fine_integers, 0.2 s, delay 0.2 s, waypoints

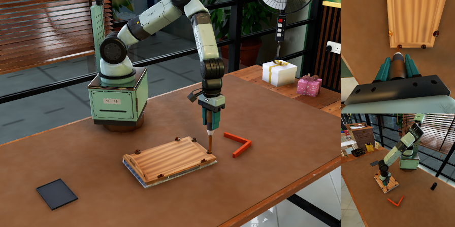R 424 -261 160, 0 0 -100, -75 66 0, 37. Camera 485 -1601 875, -14 88 -45, 99 15 -2
42414,-26056,15995,-13009,28572,0,3737

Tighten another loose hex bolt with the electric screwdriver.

42407,-26035,15641,-12956,28597,-10,2755
